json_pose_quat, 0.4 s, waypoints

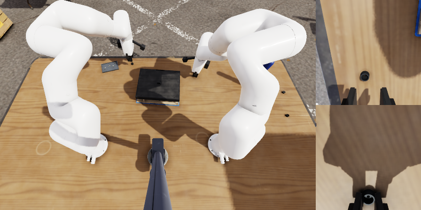R 529 -255 28, 0 0 -100, 90 -43 0, 15. L 626 183 79, -1 0 -100, -100 9 1, 30. Head 0 63. Camera -97 0 788, 45 0 -89, 0 -100 0
{"right": {"position": [0.529, -0.255, 0.028], "rotation": [0.000, 0.844, 0.536, -0.001], "gripper": 0.015}, "left": {"position": [0.626, 0.183, 0.079], "rotation": [0.003, 0.676, -0.737, -0.002], "gripper": 0.030}, "head": [-0.001, 1.100]}

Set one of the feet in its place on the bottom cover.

{"right": {"gripper": 0.000}, "left": {"position": [0.633, 0.190, 0.062], "rotation": [0.001, 0.676, -0.737, 0.000]}, "head": [-0.003, 1.100]}
